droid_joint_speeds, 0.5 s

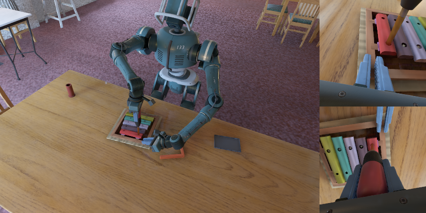R joints 101 1 -103 56 -74 86 -52, 553 8 944, 0 -1 -100, 97 26 0, 35. L joints 63 26 -79 50 138 -61 87, 578 64 799, 1 -88 -47, -100 -1 0, 9. Torso joints 337. Base. Camera 1203 427 1718, -67 -30 -67, -43 90 3

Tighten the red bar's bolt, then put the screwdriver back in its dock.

[-0.02, 0.00, -0.01, 0.00, -0.01, -0.02, 0.00, 1.00, 0.00, 0.00, 0.00, -0.01, 0.00, 0.00, 0.00, 0.91, 0.000, 0.000, 0.000, 0.000]
